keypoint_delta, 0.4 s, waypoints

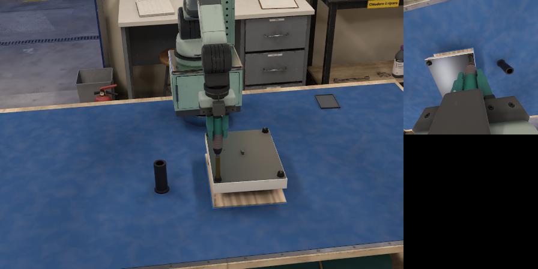R 23 770 1272, 0 100 -1, -99 0 -11, 30. Camera 1024, -1 52 85, 100 3 0

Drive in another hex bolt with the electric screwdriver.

R568468503490501502511501499
